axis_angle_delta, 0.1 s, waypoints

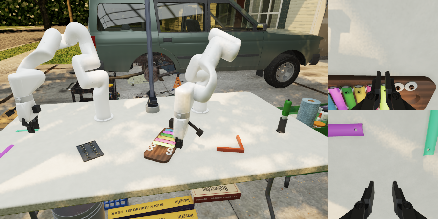R 272 -662 843, 1 1 -100, -99 12 0, 34. L 496 72 805, -2 -3 -100, 86 -52 0, 8. Camera 1308 -145 1360, -90 16 -41, 17 98 0

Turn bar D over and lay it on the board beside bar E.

right position: -4.0 -3.4 -0.1; rotation: -0.24 0.04 0.97 2.0
left position: 0.0 0.0 0.0; rotation: -0.20 0.04 -0.98 0.4; gripper: 0.9
